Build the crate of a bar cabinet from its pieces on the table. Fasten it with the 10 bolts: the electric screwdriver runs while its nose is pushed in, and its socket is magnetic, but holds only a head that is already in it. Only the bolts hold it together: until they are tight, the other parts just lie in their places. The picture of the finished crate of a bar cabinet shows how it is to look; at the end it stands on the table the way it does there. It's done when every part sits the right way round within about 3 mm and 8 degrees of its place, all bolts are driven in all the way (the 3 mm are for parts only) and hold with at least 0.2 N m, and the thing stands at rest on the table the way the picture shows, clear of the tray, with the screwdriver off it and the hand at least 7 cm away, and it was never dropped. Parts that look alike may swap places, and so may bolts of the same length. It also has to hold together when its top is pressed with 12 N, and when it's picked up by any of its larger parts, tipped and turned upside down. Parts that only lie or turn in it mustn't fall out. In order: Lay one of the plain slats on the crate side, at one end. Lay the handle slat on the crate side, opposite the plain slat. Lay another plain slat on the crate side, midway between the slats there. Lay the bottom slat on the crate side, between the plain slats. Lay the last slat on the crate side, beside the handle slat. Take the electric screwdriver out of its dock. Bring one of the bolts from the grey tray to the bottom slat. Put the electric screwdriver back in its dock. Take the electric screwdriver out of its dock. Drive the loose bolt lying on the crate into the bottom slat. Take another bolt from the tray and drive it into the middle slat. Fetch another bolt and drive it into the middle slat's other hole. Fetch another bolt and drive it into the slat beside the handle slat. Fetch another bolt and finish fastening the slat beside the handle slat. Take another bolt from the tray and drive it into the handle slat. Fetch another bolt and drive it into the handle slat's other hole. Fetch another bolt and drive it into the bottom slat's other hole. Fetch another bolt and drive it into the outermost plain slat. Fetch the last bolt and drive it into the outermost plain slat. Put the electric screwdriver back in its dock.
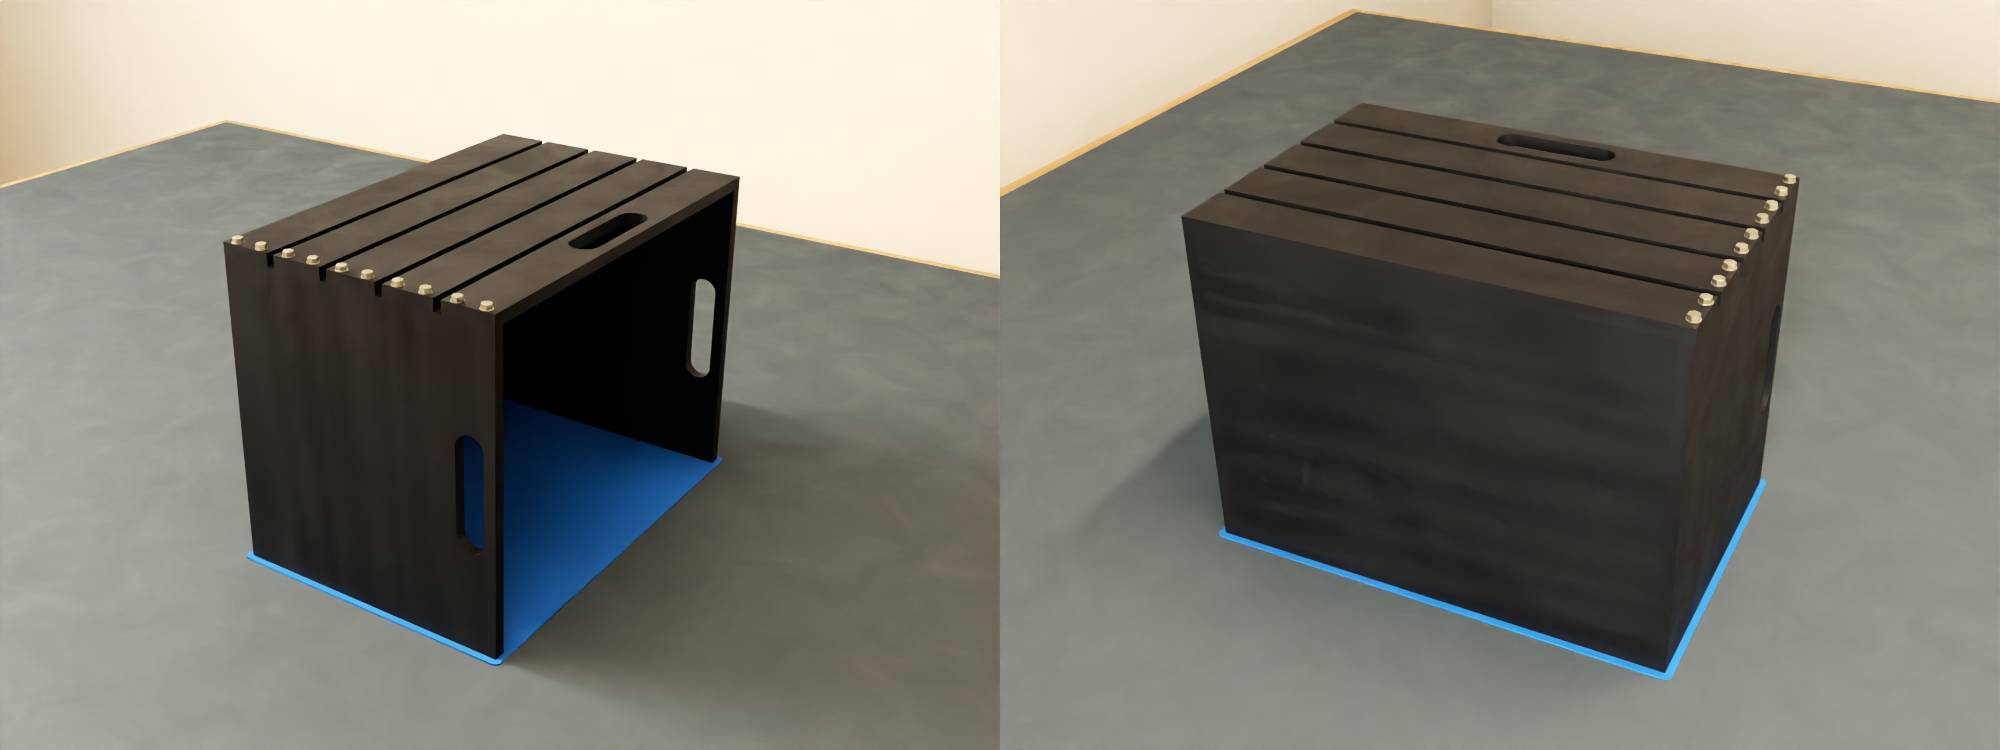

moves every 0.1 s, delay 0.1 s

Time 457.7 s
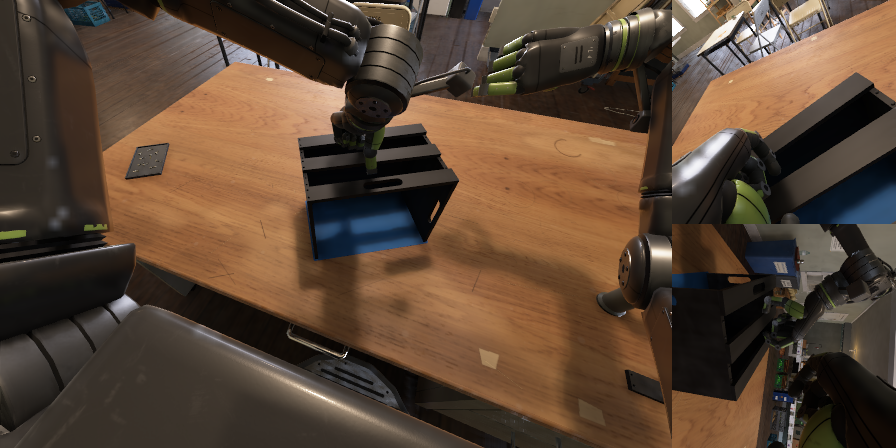C553 R566555364462561570409490459029t516516607i516577608m506544574r490540566l479539559e599567282 L514578348505600501518500402026t516482607i517424608m506456573r490459564l479461558e444502319

L499474499
L500480498
L500489499
hold
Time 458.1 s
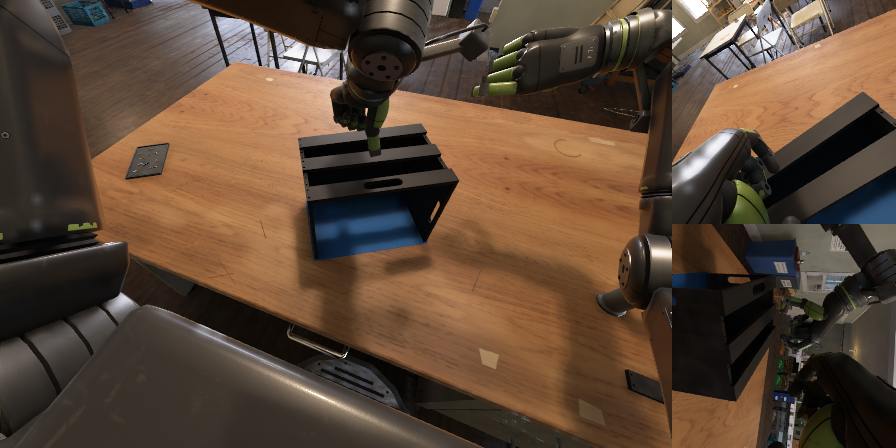C553 R566555364462561570409490459029t516516607i516577608m506544574r490540566l479539559e599567283 L514568348505600502518501402029t516483607i516423607m506456574r490459566l479461560e442499317

hold
hold
hold
hold
hold
L500499499
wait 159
R499497499 L499497499e501496498
R499492499 L499492499e501491498
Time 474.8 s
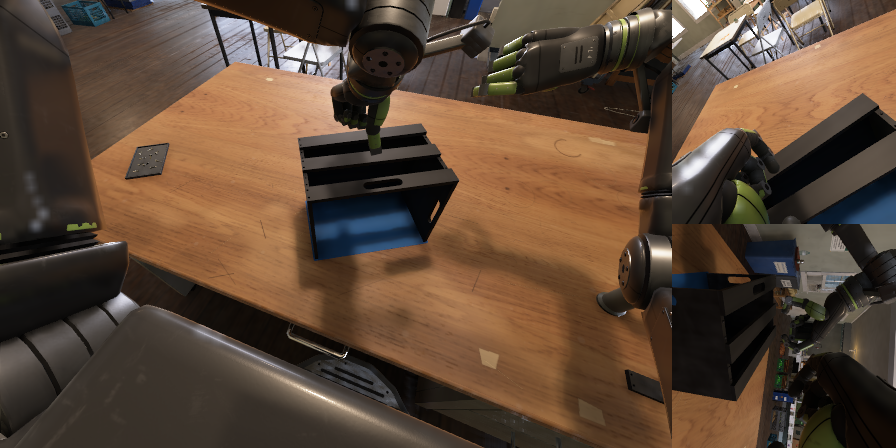C553 R566555364462561570409490459029t516516607i516577608m506544574r490540566l479539559e599567283 L514568348505600501518500402029t516483607i516423607m506456574r490459566l479461560e442499317

R499483499e501484500 L500484499e501484499
R499476499e501477499 L500476499e501478500
R500472499e501472499 L499471499e501472501
R500470499e500470500 L499470499e501470502
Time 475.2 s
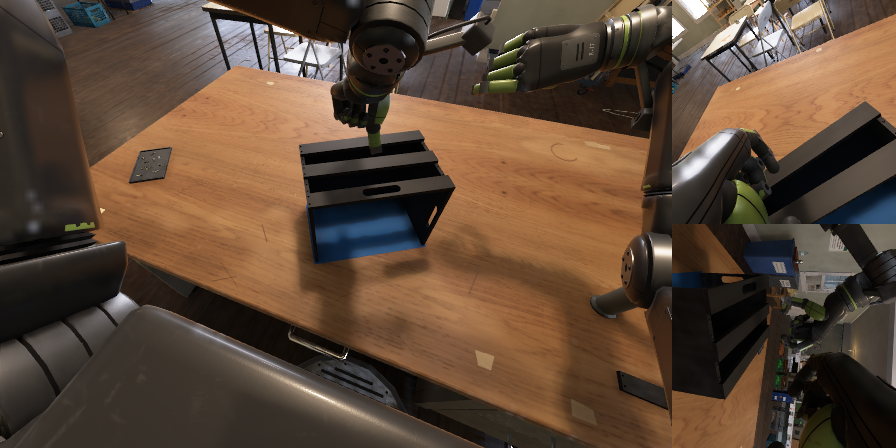C553 R566554364462561570409490459029t516516607i516577608m506544574r490540566l479539559e599567282 L514567348505600501518500402029t516483607i516423607m506456574r490459566l479461560e442498316

R500470499e499470500 L500470499e501469503
R499472499e498473500 L500472499e502471505
R499478499e498478499 L499478499e501475506
R499485499 L499486499e501482506
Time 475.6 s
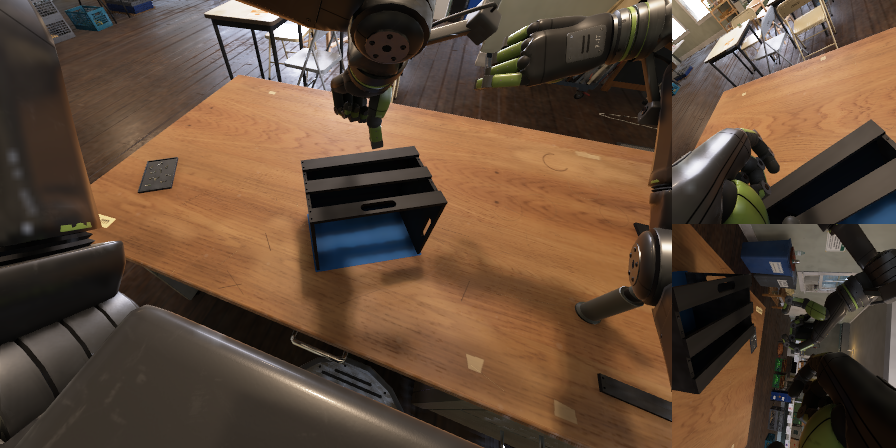C553 R566552364462561570409490459029t516516607i516577608m506544574r490540566l479539559e600565283 L514565348505600501518501402029t516483607i516423607m506456574r490459566l479461560e442497314

hold
hold
hold
hold
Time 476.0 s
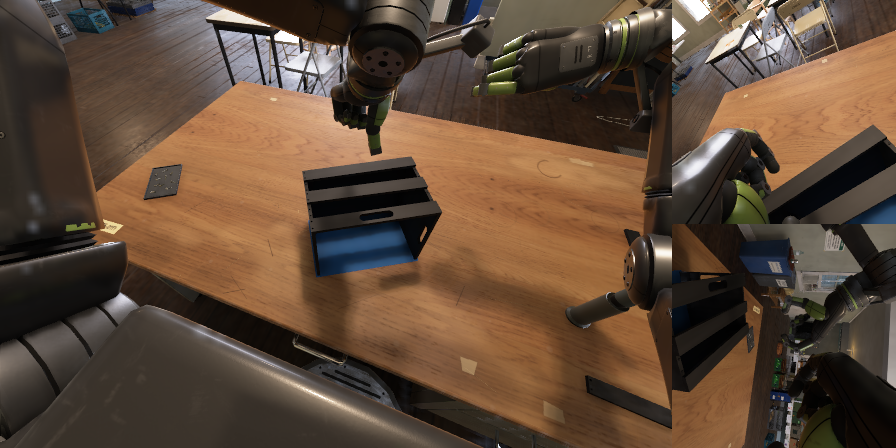C554 R566555364462561570409490459029t516516607i516577608m506544574r490540566l479539559e600567282 L514568348505600501518500402029t516483607i516423607m506456574r490459566l479461560e442498315

hold
hold
hold
B499500502
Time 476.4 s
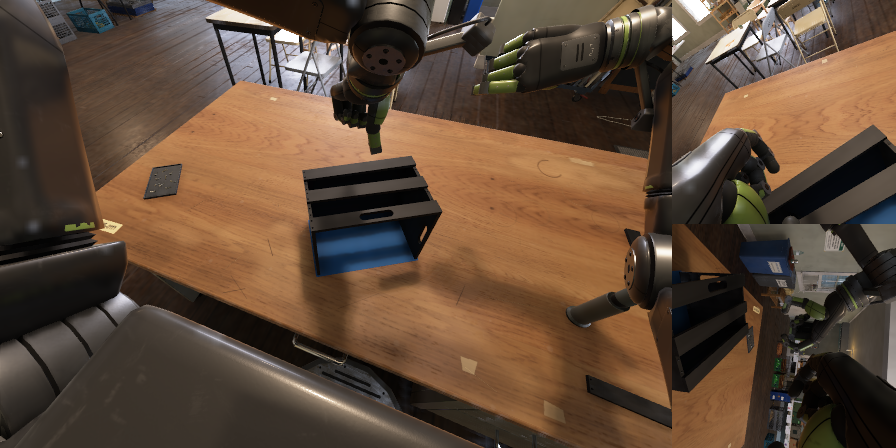C553 R566554364462561570409490459029t516516607i516577608m506544574r490540566l479539559e600567282 L514567348505600501518500402029t516483607i516423607m506456574r490459566l479461560e442498315

B497498509
B493495519
B489492531
B485489541
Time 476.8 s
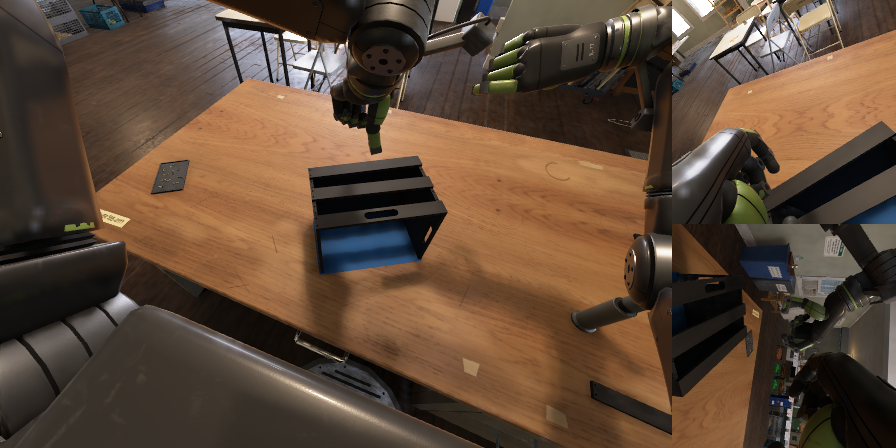C554 R566555363462561570409490459029t516516607i516577608m506544574r490540566l479539559e600566281 L514568347505600501518500402029t516483607i516423607m506456574r490459566l479461560e443498316

B482486550
B479484558
B477482566
B475480572
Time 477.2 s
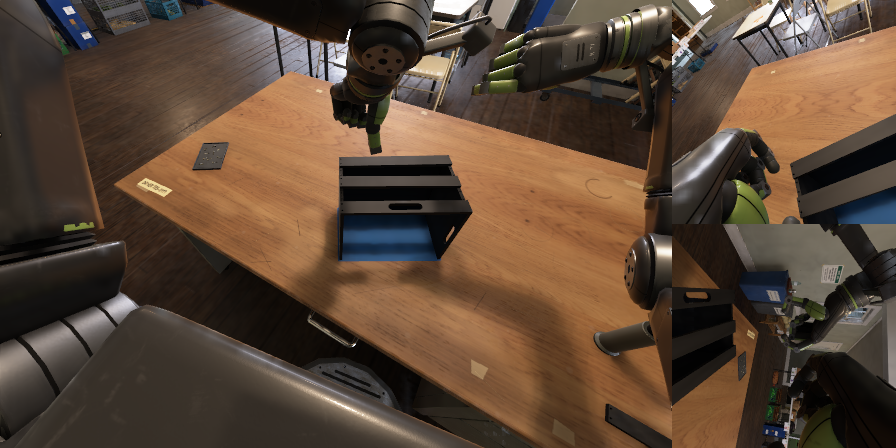C554 R566554363462561570409490459029t516516607i516577608m506544574r490540566l479539559e601567281 L514567347505600501518500402029t516483607i516423607m506456574r490459566l479461560e444498318

B474479576
B473479579
B472478580
B472478580
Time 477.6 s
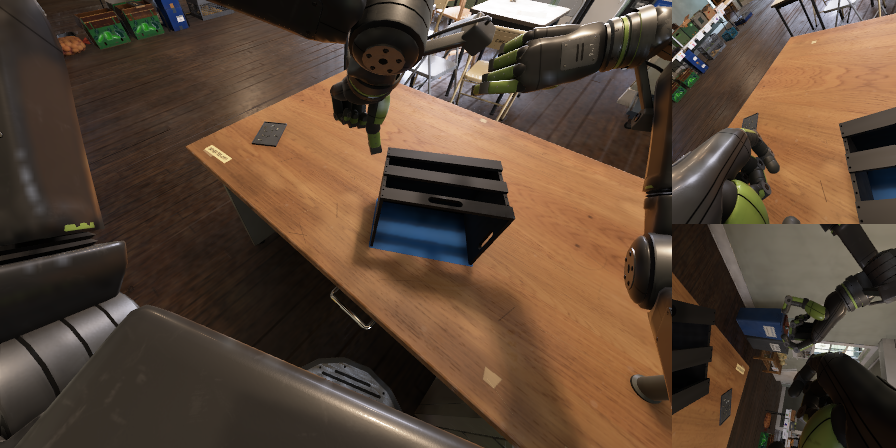C553 R566554364462561570409490459029t516516607i516577608m506544574r490540566l479539559e601566281 L514567348505600501518500402029t516483607i516423607m506456574r490459566l479461560e444498319

B473478579
B474480575
B476481570
L500499500 B478482564
